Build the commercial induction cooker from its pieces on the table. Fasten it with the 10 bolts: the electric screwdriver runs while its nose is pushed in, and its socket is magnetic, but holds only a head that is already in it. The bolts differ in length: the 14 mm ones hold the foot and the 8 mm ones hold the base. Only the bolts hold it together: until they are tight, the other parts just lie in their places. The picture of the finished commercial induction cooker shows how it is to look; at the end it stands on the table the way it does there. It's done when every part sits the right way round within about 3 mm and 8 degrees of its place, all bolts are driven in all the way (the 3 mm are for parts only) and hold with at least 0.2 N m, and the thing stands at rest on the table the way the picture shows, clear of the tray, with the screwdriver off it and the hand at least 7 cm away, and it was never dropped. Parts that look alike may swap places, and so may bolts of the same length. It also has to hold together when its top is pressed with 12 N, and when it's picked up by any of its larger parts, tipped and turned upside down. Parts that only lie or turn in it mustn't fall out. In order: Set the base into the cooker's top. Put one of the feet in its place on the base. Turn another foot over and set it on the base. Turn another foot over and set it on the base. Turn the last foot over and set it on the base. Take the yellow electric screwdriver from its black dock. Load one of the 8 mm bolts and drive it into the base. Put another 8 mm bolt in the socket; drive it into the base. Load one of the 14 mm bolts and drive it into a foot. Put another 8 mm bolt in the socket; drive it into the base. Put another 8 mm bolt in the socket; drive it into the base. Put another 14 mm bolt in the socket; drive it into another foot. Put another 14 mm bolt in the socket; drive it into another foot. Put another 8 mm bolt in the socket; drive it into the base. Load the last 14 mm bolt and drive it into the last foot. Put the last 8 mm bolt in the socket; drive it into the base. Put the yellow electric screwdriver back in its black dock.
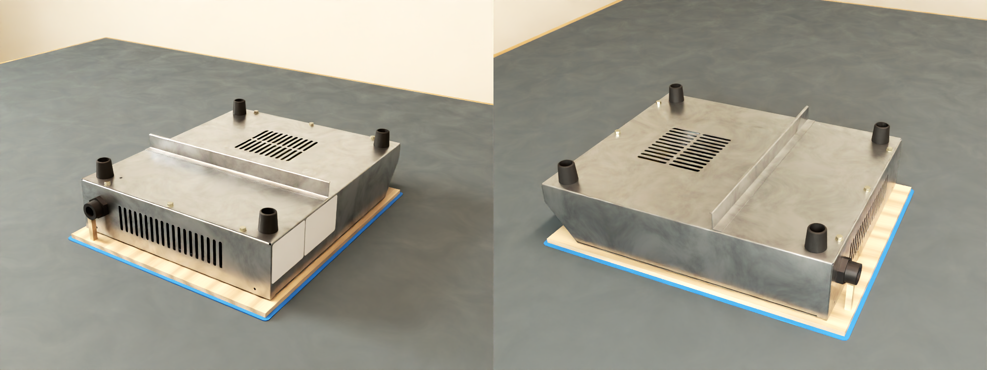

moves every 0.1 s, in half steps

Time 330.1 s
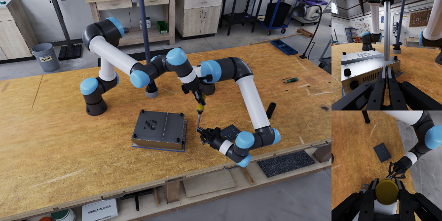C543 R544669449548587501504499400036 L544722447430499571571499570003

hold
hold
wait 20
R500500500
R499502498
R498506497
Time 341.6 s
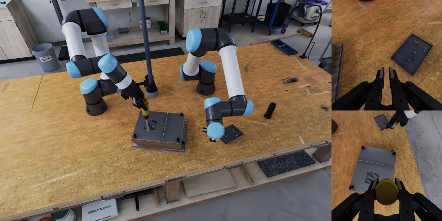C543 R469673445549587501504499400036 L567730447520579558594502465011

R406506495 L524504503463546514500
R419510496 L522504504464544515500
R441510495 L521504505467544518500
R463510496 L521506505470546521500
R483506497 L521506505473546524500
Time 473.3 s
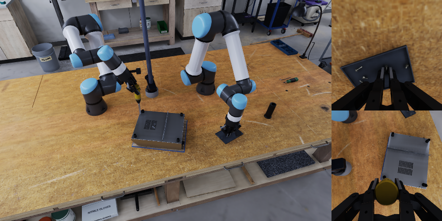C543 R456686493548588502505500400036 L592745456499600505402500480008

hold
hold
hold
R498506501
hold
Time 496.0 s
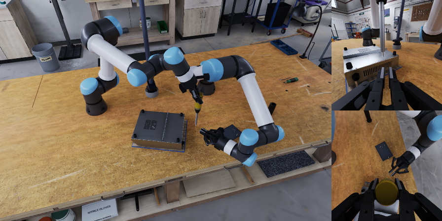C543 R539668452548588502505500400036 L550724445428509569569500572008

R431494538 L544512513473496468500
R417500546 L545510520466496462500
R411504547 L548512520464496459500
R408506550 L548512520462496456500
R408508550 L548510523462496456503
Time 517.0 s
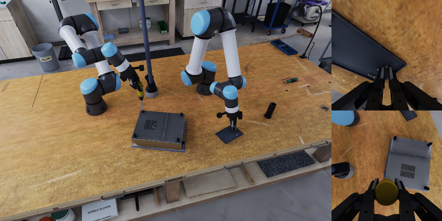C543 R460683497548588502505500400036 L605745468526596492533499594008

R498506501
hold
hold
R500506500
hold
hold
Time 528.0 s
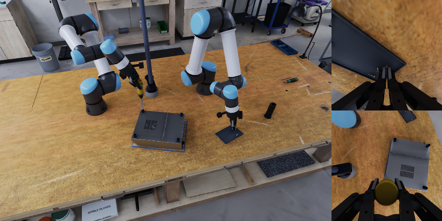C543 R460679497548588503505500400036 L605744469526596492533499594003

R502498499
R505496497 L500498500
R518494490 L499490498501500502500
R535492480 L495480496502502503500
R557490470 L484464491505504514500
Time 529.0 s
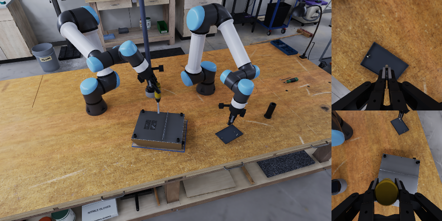C543 R489675480547588503505501400036 L591725462488599508543498590003

R591484451 L440450474525512553500
R592482450 L440458474528514554500
R592484450 L440468474528514554500
R591484451 L442476472529512553500
R589486450 L443484474531512551500
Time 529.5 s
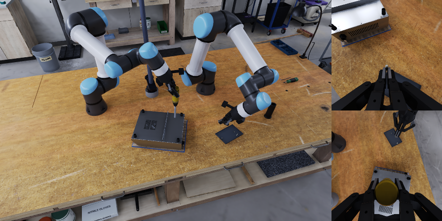C543 R514671467547588503505501400036 L575716455449579534554498584003

R588486448 L443490474531512551500
R589484450 L442498472533512550500
R592482450 L442504472534512549500
R583486452 L442514472536512548500
R572492457 L443522471536512548500
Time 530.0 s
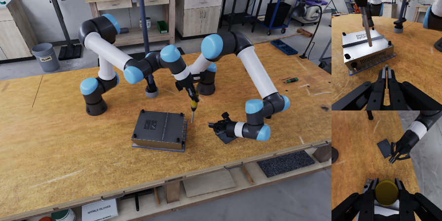C543 R538668453547588503505501400036 L559716449429538560564499577003

R551498469 L446528475535512544500
R532504480 L446532479535510539500
R515502490 L453528489527508532500
R504500495 L458522500522506524500
R500498497 L469510507512502514500
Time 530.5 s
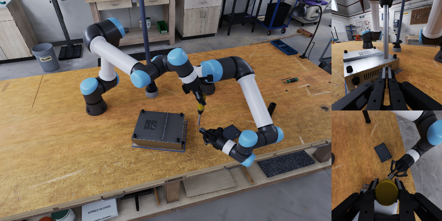C543 R544669449548588503505500400036 L546723446429501570570500571003

L479504512
L487500509
hold
L498500501
hold
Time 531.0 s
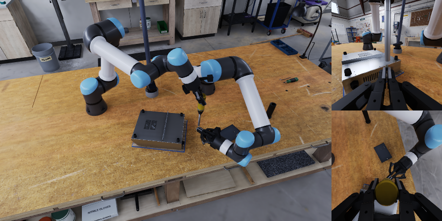C543 R544669449548588503505500400036 L544722447429500570570500571003

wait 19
R499500498
R498502497
R497506495
R497510495
R498510497 L500498500
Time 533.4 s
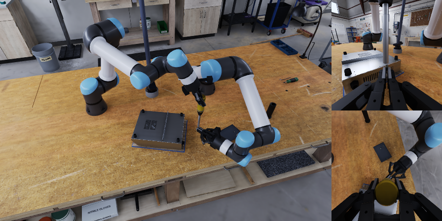C543 R544671448548588503505500400036 L544722447429500570570500571003

R497506500
R497504502
R497504502
R498504501 L500500500
R498502501
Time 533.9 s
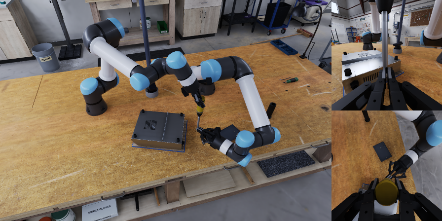C543 R543672449548588503505500400036 L544722447429500570570500571003

hold
R498502501
R498502501
hold
R498502501
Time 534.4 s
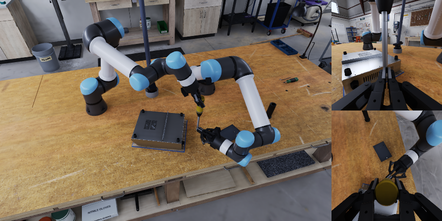C543 R543673449548588502505500400036 L544723447429500570570500571003

L500500500501500502506
hold
hold
hold
L500498500502500499490
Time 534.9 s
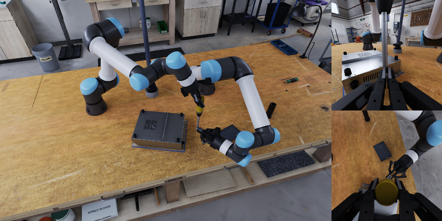C543 R543673449548588502505500400036 L544723447429500570570500571002

hold
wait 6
R501500502
R504500502
R503500505
R501502502
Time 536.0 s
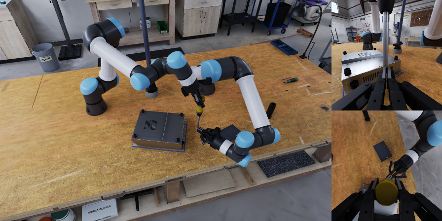C543 R543673449548588502505500400036 L544723447429500570570499571002

R500506500
R500510500
R500510500
R500508500
R502508499
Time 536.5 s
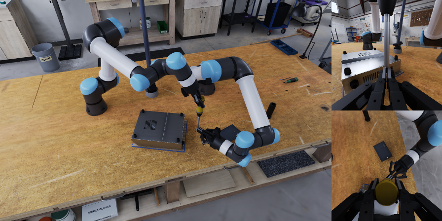C543 R543674449548588503505500400035 L544723447429500570570499571002

hold
R502500499
R500496500
R500496500
hold
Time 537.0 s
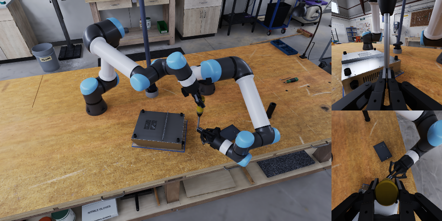C543 R543673449548588502505500400036 L544723447429500570570499571001

hold
hold
hold
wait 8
L500500500500500500514
L500500500500500500503
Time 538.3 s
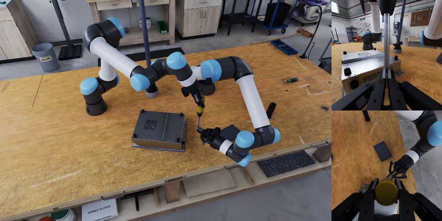C543 R543673449548588503505500400036 L544723447429500570570499571004

R500498500
L502500499
R500490500 L505502497
R500484500 L510504490500502500500
R493478497 L519506489496508498500
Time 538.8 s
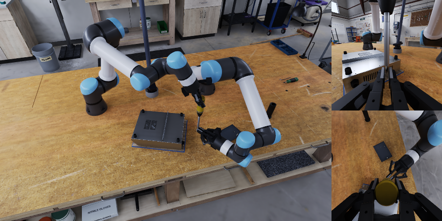C543 R544672449548588502505500400036 L545723446429500570570499571008

R484476491 L528506491492516496500
R470480485 L532508497489526491500
R451492476 L533510506484536487500
R433504466 L535508512478544486500
R422516462 L536508514474548487500
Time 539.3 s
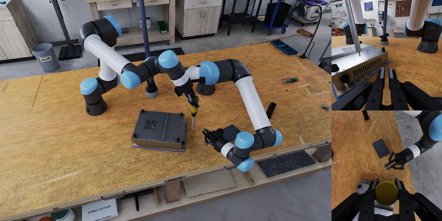C543 R533670444548588502505500400036 L554725446450515585587501550008

R424518461 L535508515471550486500
R430520463 L536510516470550489500
R444520473 L536508516470550492500
R462518480 L538508515469550495500
R479512488 L536508514468552496500
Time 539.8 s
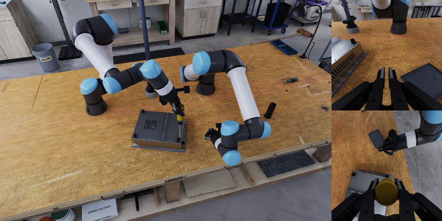C543 R516675436548587503505500400036 L564728450492542590600502507008

R492504496 L536508514467552498500
R497500500 L535506512470550502500
L535508512469550505500
L535508512469550507500
L535508512468550510500
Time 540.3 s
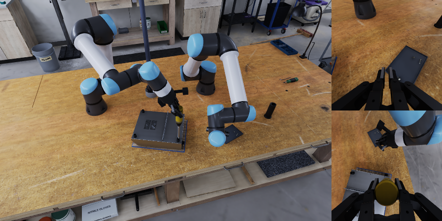C543 R515676435548588503505500400036 L574730453527565571593502463008

L534508513470550513500
L532506512471550515500
L532506512474550518500
L534506513475552520500
L532506514476550522500
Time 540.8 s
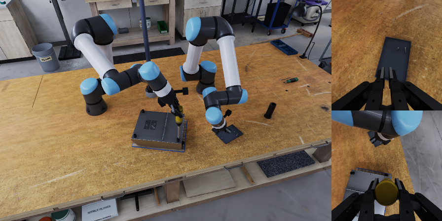C543 R515676435548588503505500400036 L583732456539584537566502425008

L529506514480550524500
L532508514483550524500
L532508514485548528500
L532506514488550528500
R500498500 L531506513491548528500
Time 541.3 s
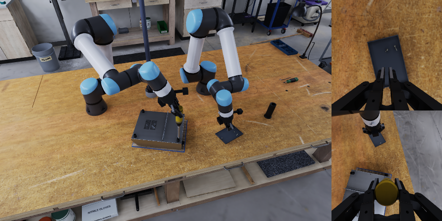C543 R515676435548588503505500400036 L592734460527596509526502403008

L531508513493548529500
L530508515496548529500
L528508515498546528500
L524510513501540526500
L521514510502532520500
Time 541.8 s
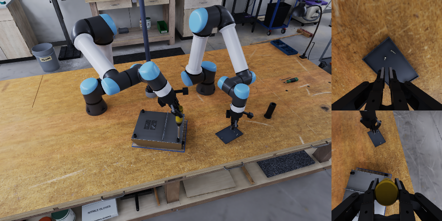C543 R515676435548588503505500400036 L599737463501600501483501402008

L513516505501520512500
L508512504502510506500
L502508503501504502500
hold
L500502500500500500500
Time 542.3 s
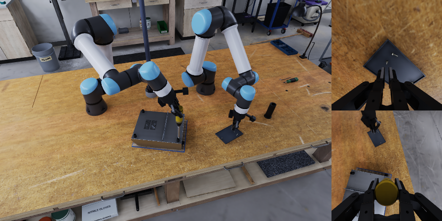C543 R515676435548588503505500400036 L601740464495600502473501404008

hold
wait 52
R500500500
R498504501 L500502500
R496510501 L498508501
R496514501 L497514500
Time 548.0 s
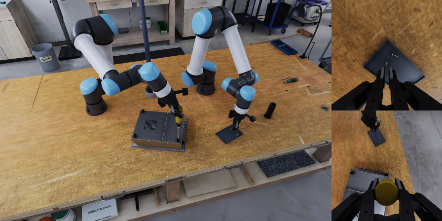C543 R515678435548588503505500400036 L601740464495600502473501404008

R497514500 L497516500
R499512498 L498514501
R500508500 L500512500
R500506500 L500510500
R500504500 L500508500
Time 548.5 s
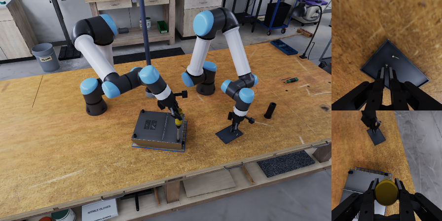C543 R515681435548588503505500400036 L601744464495600502473501404008

L500506500
L500506500
R498498501 L500504500
hold
L500502500
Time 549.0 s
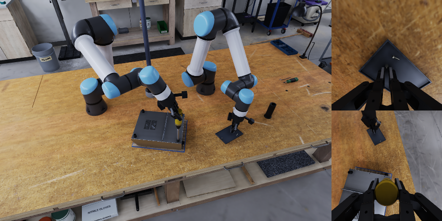C543 R514682435548588503505500400036 L601745464495600502473501404008

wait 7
R502500499
R502502499
R502504499
R500504500
hold
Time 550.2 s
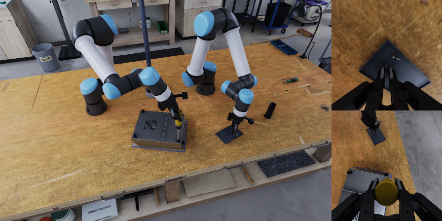C543 R515683435548588503505500400036 L601745464495600502473501404008

R500500500
R500502500
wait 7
R501502502
R502502503
hold
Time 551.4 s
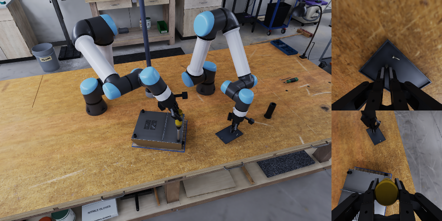C543 R515683435548588502505500400036 L601745464495600502473501404008

R498500501
R496500501
R496502498
hold
R499502496
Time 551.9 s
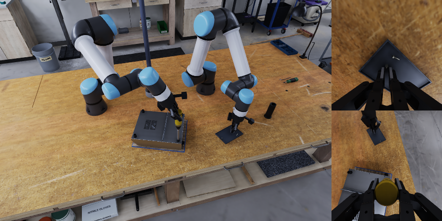C543 R514683435548587503505501400036 L601745464495600502473501404008

hold
R502502496
R504502499
R506502501
R502502503
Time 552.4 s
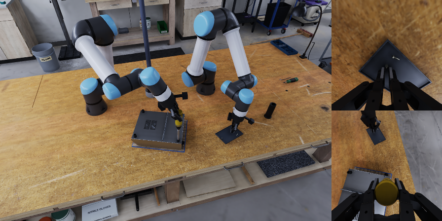C543 R515683435548588503505500400036 L601745464495600502473501404008

R501500504
R499500506
R498500504
R498500501
R500500497
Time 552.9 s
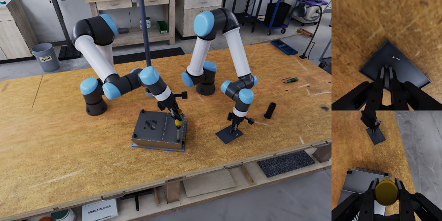C543 R515683436548588502505499400036 L601745464495600502473501404008

hold
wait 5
R500502500
R500504500
R498506501
R498506501
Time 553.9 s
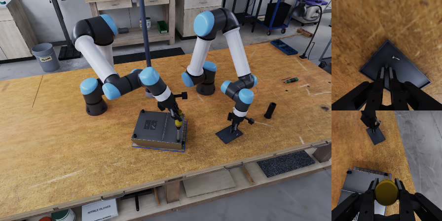C543 R515683435548588502505500400036 L601745464495600502473501404008

hold
R500506500
hold
R500508500
hold
hold
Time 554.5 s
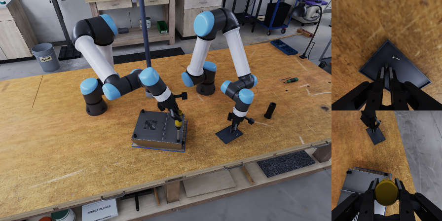C543 R515683435548588502505500400036 L601745464495600502473501404008

hold
hold
hold
hold
R500508503
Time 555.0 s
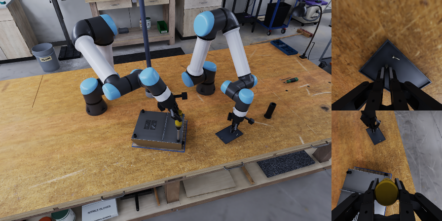C543 R515684435548588502505500400036 L601745464495600502473501404008

hold
hold
R500506500
hold
hold
